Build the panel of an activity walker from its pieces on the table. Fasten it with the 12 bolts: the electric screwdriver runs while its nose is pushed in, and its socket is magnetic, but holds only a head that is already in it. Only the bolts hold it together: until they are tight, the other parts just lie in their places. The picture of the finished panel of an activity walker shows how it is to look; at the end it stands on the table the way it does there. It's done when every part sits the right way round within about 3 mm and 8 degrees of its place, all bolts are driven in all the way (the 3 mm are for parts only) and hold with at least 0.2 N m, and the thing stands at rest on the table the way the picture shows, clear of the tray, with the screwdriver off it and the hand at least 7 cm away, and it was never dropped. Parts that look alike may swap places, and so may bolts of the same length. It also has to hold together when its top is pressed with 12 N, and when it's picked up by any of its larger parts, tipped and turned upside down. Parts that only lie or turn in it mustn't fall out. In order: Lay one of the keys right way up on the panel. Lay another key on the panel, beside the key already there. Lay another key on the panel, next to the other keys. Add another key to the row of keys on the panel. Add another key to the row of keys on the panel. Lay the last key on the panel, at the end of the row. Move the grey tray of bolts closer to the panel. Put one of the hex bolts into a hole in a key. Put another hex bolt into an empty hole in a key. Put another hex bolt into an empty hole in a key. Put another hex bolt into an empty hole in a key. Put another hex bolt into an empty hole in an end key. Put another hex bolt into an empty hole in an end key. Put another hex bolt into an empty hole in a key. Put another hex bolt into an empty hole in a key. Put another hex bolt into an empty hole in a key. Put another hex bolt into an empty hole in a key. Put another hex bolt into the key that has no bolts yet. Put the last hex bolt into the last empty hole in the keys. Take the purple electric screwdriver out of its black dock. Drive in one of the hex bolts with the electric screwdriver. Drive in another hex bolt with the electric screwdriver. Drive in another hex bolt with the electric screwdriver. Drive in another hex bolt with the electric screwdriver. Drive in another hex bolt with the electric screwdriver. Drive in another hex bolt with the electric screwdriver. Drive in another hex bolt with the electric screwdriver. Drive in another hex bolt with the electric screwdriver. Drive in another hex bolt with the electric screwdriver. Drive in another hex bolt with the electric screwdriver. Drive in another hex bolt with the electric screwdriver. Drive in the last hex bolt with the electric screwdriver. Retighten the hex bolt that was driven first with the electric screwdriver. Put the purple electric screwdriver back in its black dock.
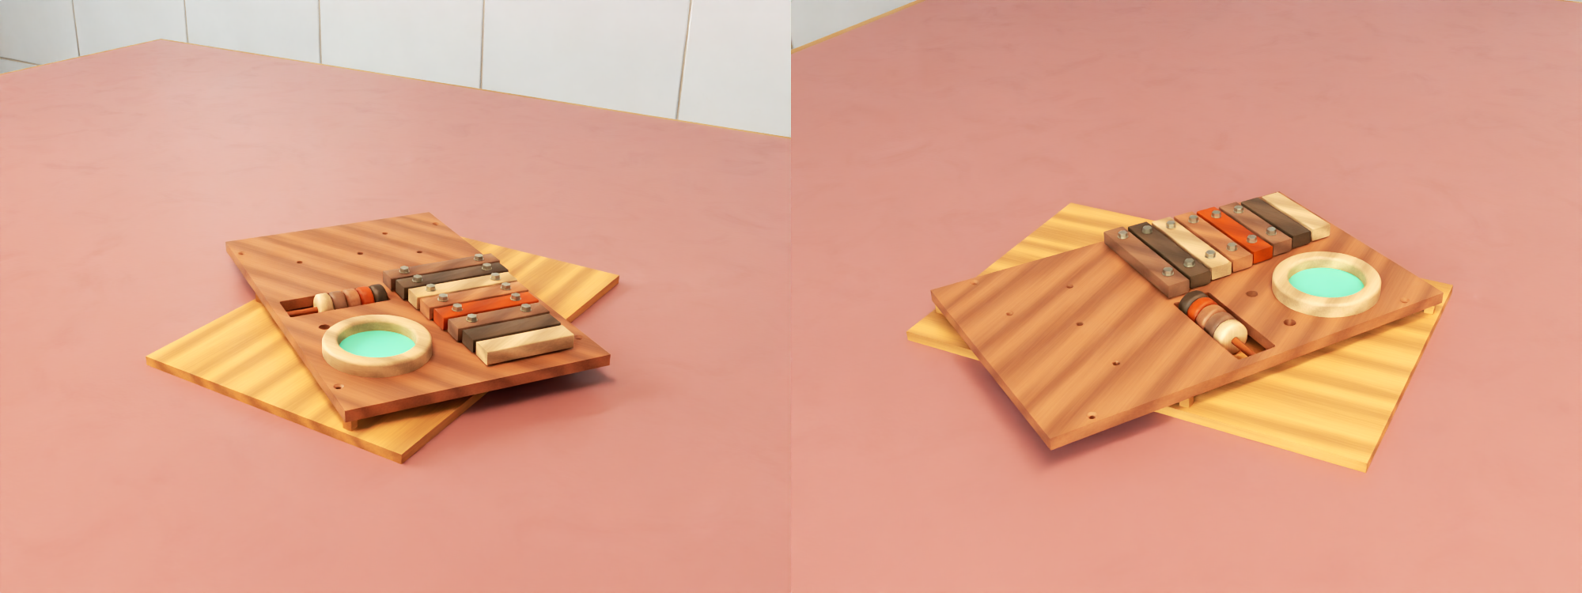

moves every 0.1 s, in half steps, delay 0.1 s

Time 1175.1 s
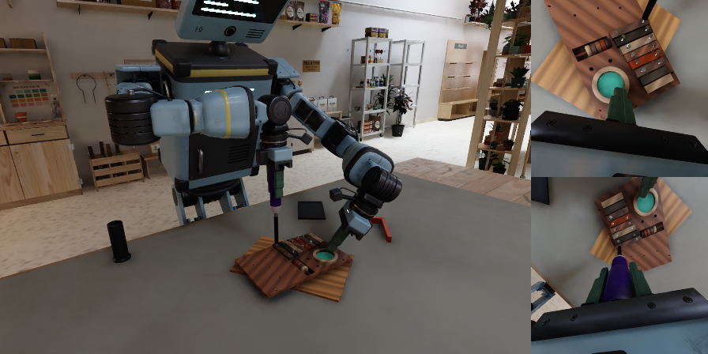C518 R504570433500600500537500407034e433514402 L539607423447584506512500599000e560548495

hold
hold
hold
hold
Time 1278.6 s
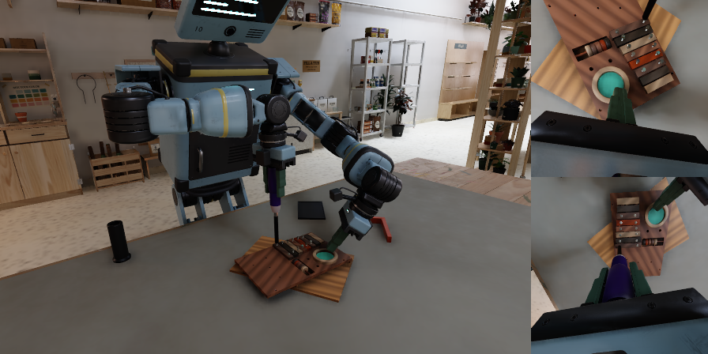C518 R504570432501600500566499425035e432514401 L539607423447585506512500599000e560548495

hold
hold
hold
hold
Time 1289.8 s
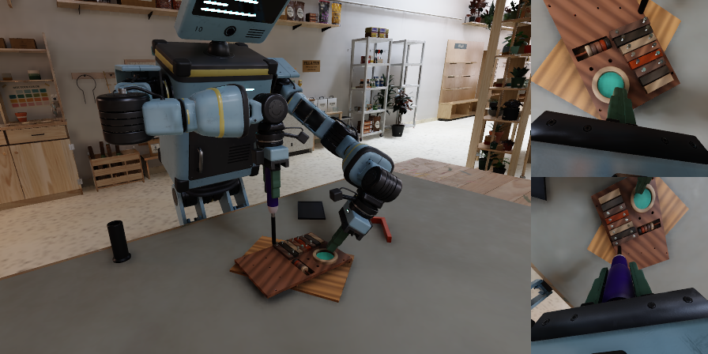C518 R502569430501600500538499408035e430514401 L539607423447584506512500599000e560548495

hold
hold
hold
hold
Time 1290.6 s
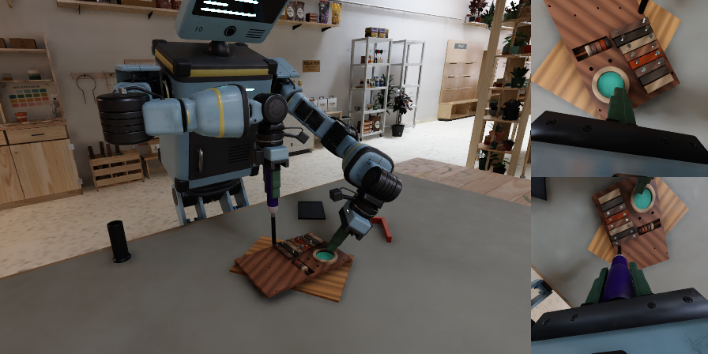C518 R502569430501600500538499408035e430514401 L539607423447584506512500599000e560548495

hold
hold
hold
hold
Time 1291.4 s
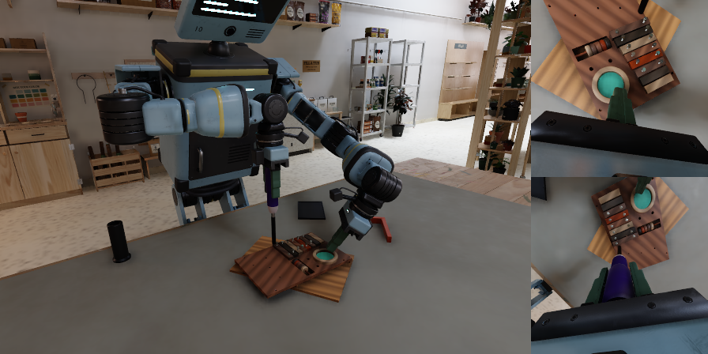C518 R502569430501600500538499408035e430514401 L539607423447584506512500599000e560548495

hold
hold
hold
hold
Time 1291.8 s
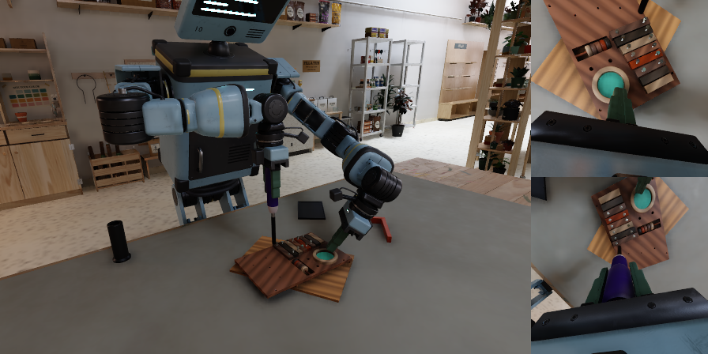C518 R502569430501600500538499408035e430514401 L539607423447584506512500599000e560548495

hold
hold
hold
hold
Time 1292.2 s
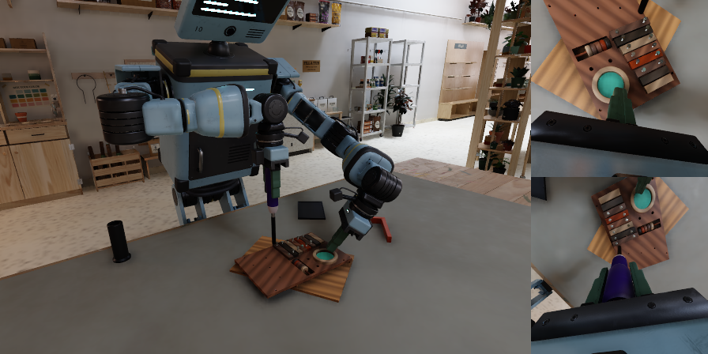C518 R502569430501600500538499408035e430514401 L539607423447584506512500599000e560548495

hold
hold
hold
hold
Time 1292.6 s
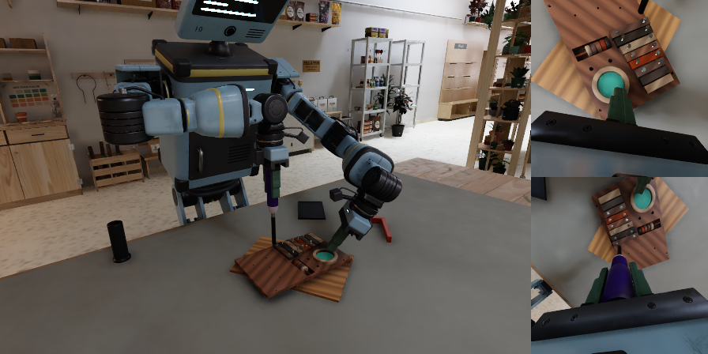C518 R502569430501600500538499408035e430514401 L539607423447584506512500599000e560548495

hold
hold
hold
hold
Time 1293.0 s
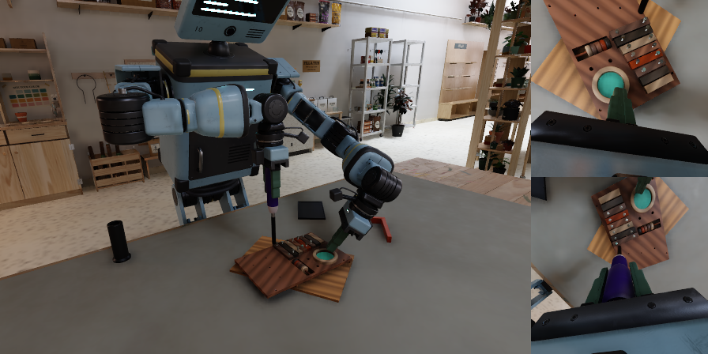C518 R502569430501600500538499408035e430514401 L539607423447584506512500599000e560548495

hold
hold
hold
R505500503
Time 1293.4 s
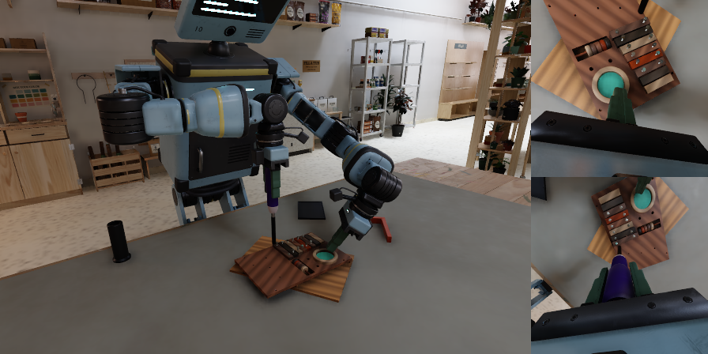C518 R502569430501600500538499408035e430514401 L539607423447584506512500599000e560548495

R508500507
R510500510
R510500510
R508502507
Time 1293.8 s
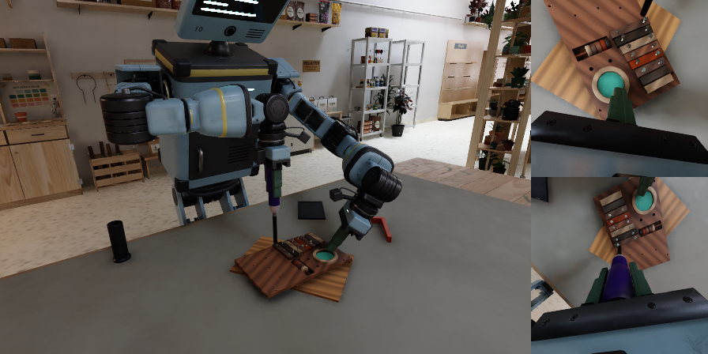C518 R503569432501600500538499408035e432514402 L539607423447584506512500599000e560548495

hold
R502502499
R502502499
R500502500
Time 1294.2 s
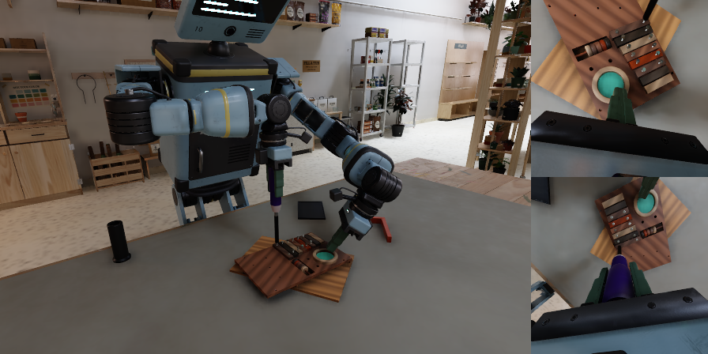C518 R504570433501600500538499408035e433514402 L539607423447584506512500599000e560548495

R500502500
hold
hold
hold
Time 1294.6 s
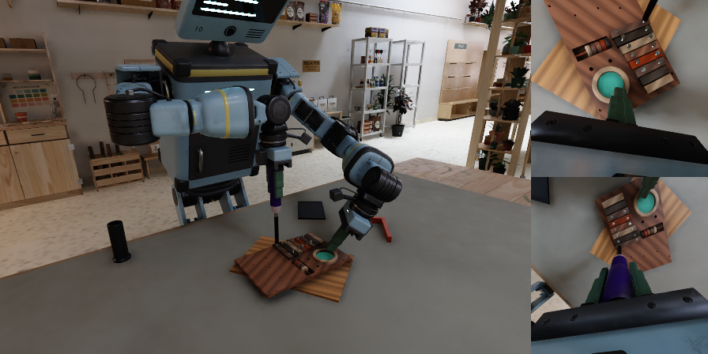C518 R504570433501600499538499407035e433514402 L539607423447584506512500599000e560548495

hold
hold
hold
hold
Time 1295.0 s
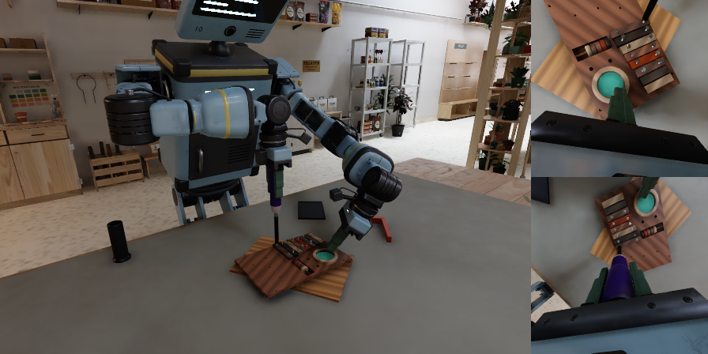C518 R504570433501600499538499408035e433514402 L539607423447584506512500599000e560548495

hold
hold
hold
hold
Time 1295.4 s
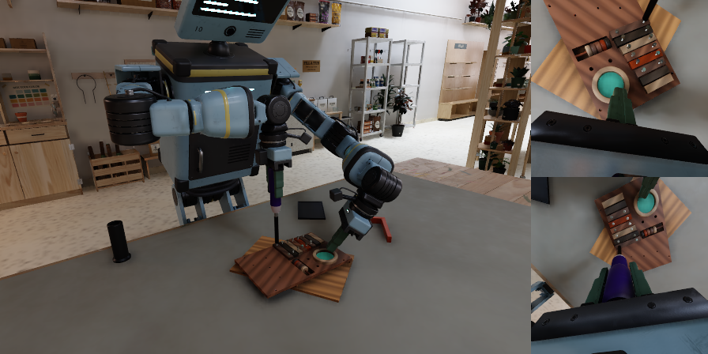C518 R504570433501600499538499408035e433514402 L539607423447584506512500599000e560548495

hold
hold
hold
hold
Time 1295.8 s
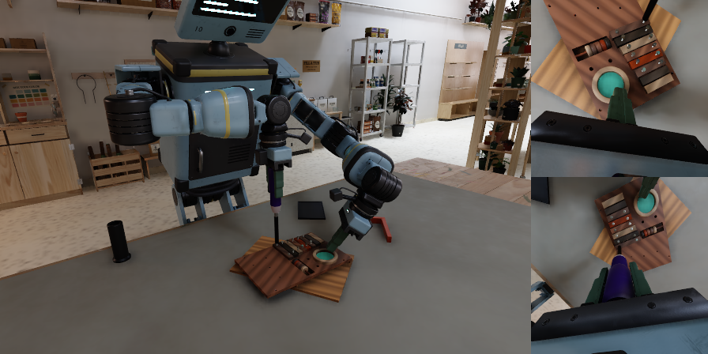C518 R504570433501600499538499408035e433514402 L539607423447584506512500599000e560548495

hold
hold
hold
hold
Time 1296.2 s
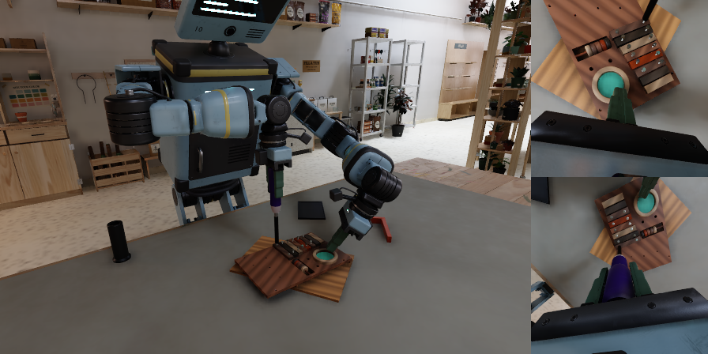C518 R504570433501600499538499408035e433514402 L539607423447584506512500599000e560548495

hold
hold
hold
hold
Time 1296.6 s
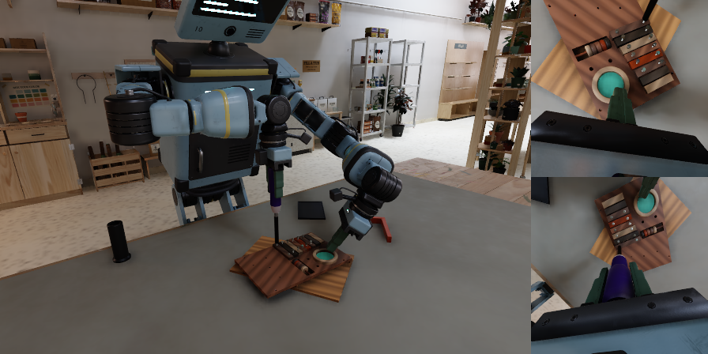C518 R504570433501600499538499408035e433514402 L539607423447584506512500599000e560548495

hold
hold
hold
hold
